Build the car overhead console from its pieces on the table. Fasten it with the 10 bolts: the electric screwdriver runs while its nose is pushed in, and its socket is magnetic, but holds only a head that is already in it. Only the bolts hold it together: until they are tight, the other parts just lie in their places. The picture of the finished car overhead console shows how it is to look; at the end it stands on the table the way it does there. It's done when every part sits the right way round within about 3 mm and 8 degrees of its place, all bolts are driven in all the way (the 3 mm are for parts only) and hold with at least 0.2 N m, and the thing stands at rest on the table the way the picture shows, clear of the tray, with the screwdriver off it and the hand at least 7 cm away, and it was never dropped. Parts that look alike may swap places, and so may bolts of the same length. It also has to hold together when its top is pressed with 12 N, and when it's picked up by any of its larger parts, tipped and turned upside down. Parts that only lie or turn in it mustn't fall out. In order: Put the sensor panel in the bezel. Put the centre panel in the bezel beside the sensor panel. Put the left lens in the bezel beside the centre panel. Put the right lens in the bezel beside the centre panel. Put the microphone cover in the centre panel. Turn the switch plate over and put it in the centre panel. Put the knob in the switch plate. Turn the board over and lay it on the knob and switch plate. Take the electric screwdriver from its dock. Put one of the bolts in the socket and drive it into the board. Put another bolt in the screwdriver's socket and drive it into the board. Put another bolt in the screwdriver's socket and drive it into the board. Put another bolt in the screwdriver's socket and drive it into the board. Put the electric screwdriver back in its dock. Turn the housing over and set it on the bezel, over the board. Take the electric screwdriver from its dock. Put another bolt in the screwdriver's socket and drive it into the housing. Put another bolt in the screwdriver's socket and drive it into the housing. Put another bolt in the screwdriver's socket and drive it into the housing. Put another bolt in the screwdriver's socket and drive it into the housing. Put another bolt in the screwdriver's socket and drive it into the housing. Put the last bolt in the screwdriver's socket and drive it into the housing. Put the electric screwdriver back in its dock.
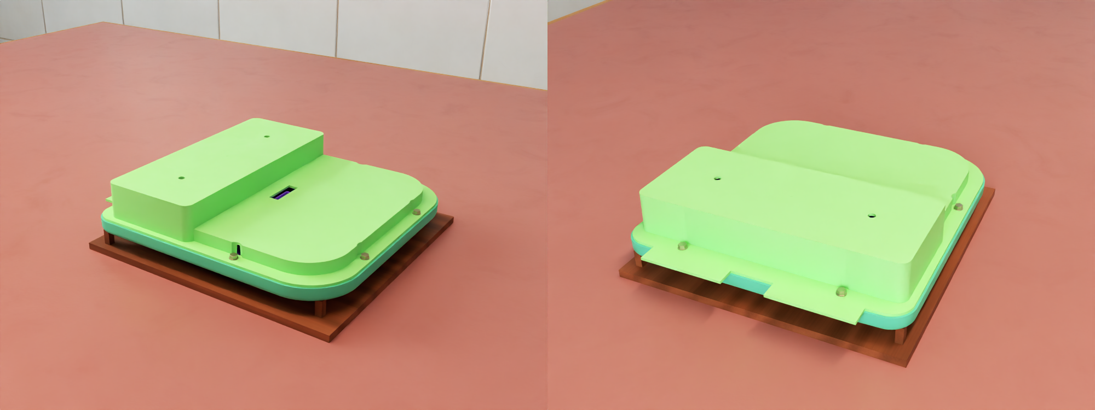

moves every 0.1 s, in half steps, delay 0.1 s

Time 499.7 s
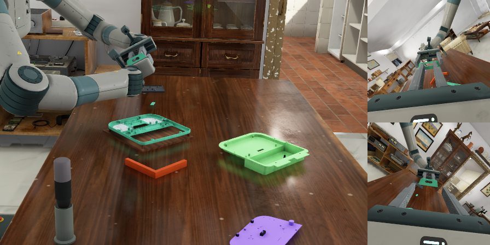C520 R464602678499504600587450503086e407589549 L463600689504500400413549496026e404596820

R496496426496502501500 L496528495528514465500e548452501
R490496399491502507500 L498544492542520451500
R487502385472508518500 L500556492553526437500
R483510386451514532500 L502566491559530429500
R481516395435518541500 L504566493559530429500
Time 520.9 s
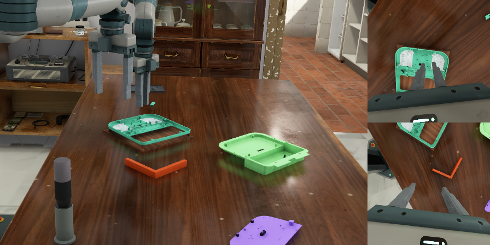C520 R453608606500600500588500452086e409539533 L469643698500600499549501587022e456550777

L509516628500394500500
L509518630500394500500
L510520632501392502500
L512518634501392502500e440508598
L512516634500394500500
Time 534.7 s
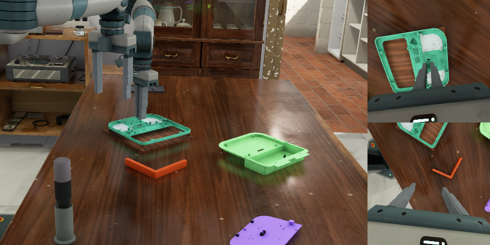C520 R453608606500600500588500452086e409539533 L468652687499600500435500576012e455563769

L496524499
L496522499
L496518499
L496512501
L496508501
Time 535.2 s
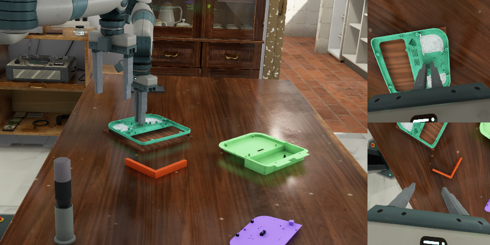C520 R453608606500600500588500452086e409539533 L467656686499600500435500576012e455566767

L499504502
L499502502
hold
hold
L499502504
hold
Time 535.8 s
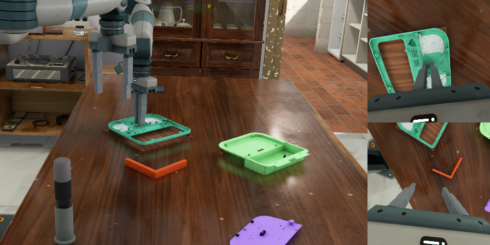C520 R453608606500600500588500452086e409539533 L467657686499600500435500576012e454567767

L497502505
L497500505
hold
L499500502
hold
L498502501
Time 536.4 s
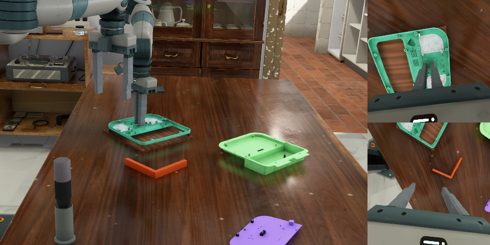C520 R453608606500600500588500452086e410539533 L467658687499600500435500576012e454567768

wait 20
L500498500
L501498502
hold
hold
L501498504
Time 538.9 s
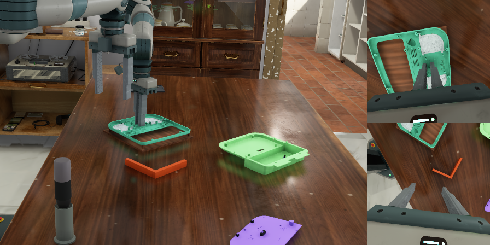C520 R453608606500600500588500452086e409539533 L467658687499600500435500576012e454567768

hold
L501500504
hold
L499500502
hold
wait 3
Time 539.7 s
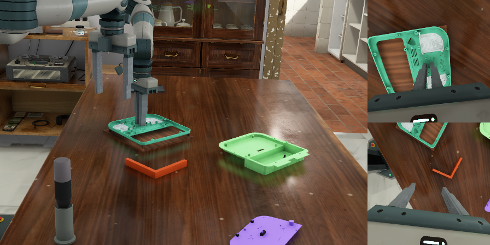C520 R453608606500600500588500452086e409539533 L467658687500600500435500576012e454567768

hold
hold
hold
hold
hold
hold
hold
hold
hold
hold
hold
hold
hold
hold
hold
hold
hold
hold
hold
hold
hold
hold
hold
hold
L499500502
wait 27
L499500504
hold
L502500506
hold
hold
hold
hold
L499500502
hold
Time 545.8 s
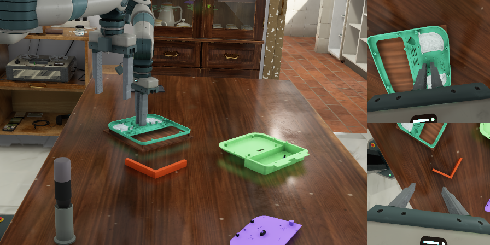C520 R453608606500600500588500452086e410539533 L468658687499600500435500576012e454567768

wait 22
L499498502
hold
L499498502502500499508
hold
L499498502500500500514
hold
L498500501500500500487
hold
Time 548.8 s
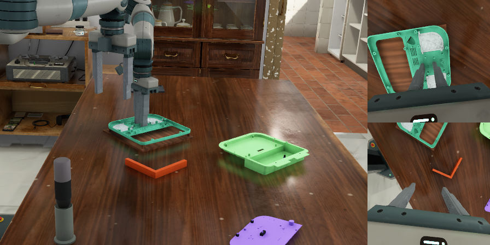C520 R453608606500600500588500452086e410539533 L468658687499600500435500576026e454567768

hold
hold
hold
hold
L498498501500500500504
hold
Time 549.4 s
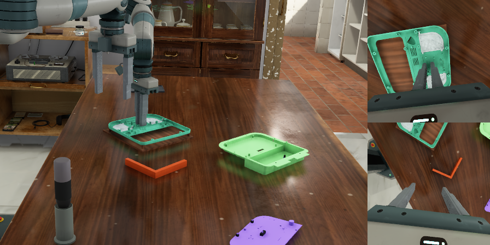C520 R453608606500600500588500452086e409539533 L468658687500600501435499576013e454567768

hold
L499484502
L499468504
L507456510
L515454517
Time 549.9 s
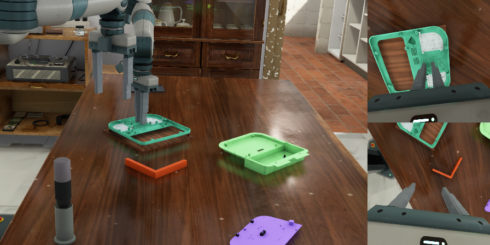C520 R453608606500600500588500452086e409539533 L468655687500600501435499576017e455566768

L525460524
L529470529
L524482527
hold
hold
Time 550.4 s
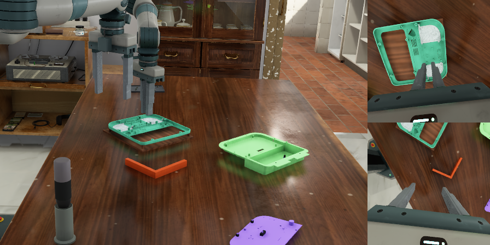C520 R453608606500600500588500452086e409539533 L473649692499600501435499576017e455560772

hold
hold
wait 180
R499498502500500500488 L499496502
R509506504 L499482502
R524516506500502500474 L499464502
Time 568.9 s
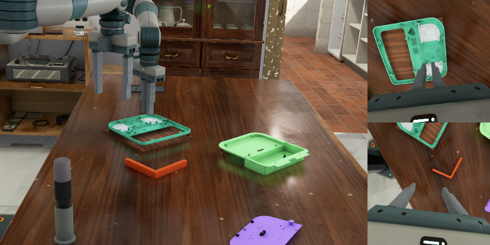C520 R453608606500600500588500452074e409539533 L473649692499600501435499576017e455560772

R548532509 L495442520498490499500
R572546513498502499473 L487428543498478501500
R589556515498502499500 L480428576498462501500
R598560516497504497495 L469438598500452500500
R602560515e561526547 L465450614500444500500
